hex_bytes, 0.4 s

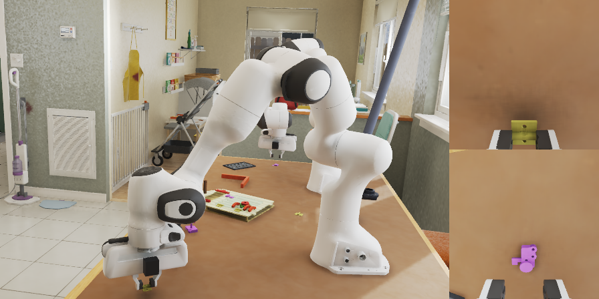R 301 535 2333, 0 100 -1, 95 0 -31, 33. L -167 556 985, 0 100 0, 91 0 42, 20. Camera 590, 1 22 98, 100 -4 0

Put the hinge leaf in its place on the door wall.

80080080080080080096778479C434800800800FFF
